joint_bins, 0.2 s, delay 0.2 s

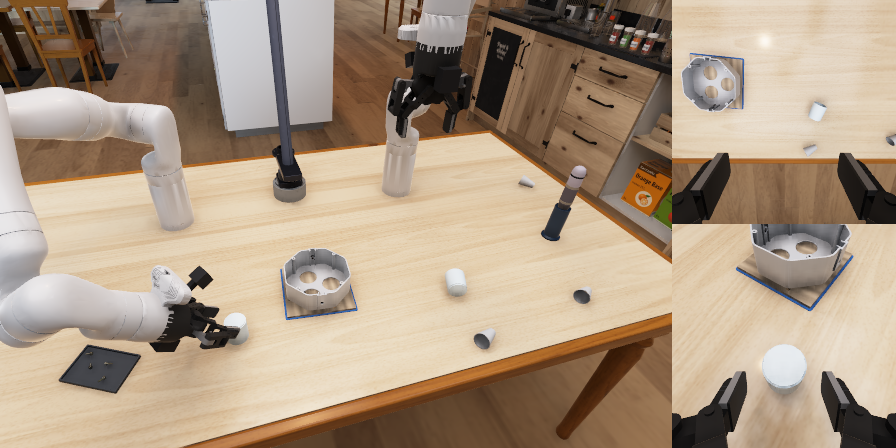R joints -28 63 -37 79 -5 70 124, 508 -232 832, -36 61 -70, 86 50 0, 62. L joints -22 18 -61 81 16 90 142, 420 187 1140, 0 0 -100, 0 100 0, 85. Camera 1028 -170 1438, -76 24 -61, 28 96 2

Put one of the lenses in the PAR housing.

129 129 128 132 128 123 128 186 128 128 128 128 128 128 128 255
